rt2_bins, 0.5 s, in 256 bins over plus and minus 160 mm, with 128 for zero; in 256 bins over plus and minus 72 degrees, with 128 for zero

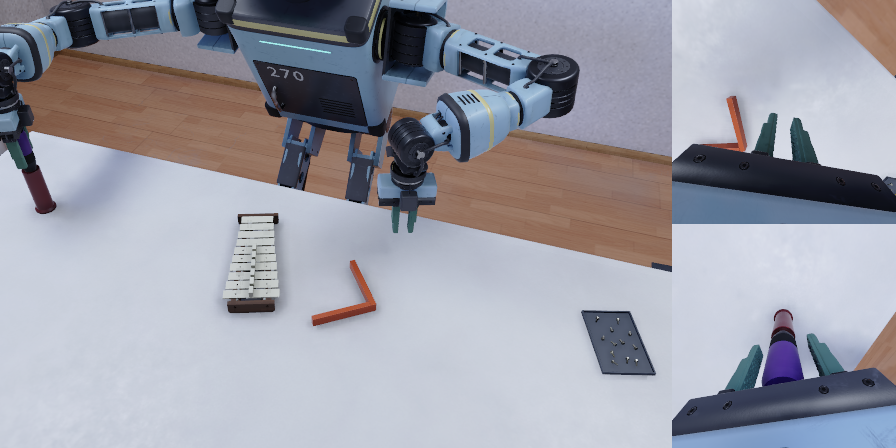R 524 -515 156, 0 0 -100, -86 -51 0, 62. L 420 331 103, 0 0 -100, -36 93 0, 20. Base. Camera 1373 517 965, -70 -25 -67, -33 94 0

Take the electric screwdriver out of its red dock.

0 128 128 124 128 129 128 203 128 128 128 128 128 128 209 128 128 128
